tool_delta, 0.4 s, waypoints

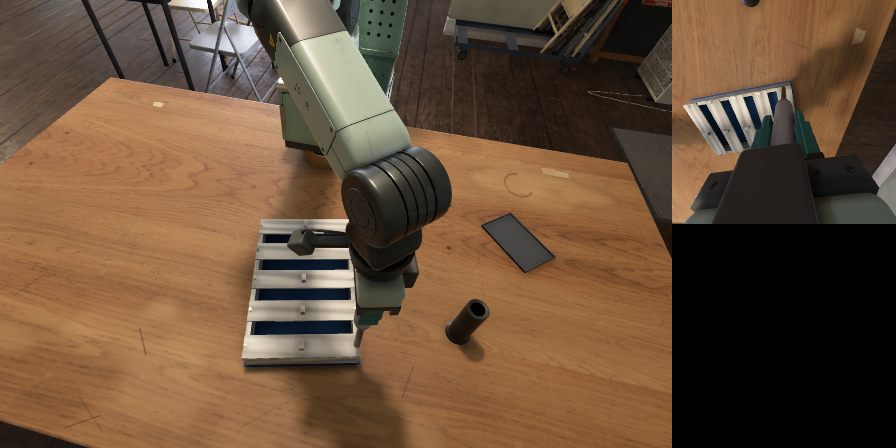R 59 441 202, 0 100 0, 3 0 -100, 30. Camera 651, 3 79 62, 100 -4 0

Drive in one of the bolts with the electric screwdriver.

R500499475499500500470
